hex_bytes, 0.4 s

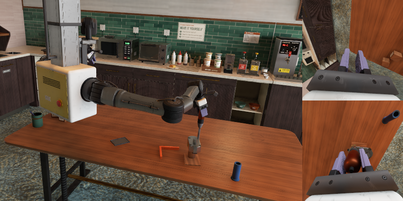R 341 554 1429, 37 93 9, 24 0 -97, 36. L -440 398 2019, 22 82 53, -31 57 -76, 20. Base. Camera 867, 2 33 94, 100 -6 0

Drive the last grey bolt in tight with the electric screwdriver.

80080480C800800800B86800800800800800800C9F800800800
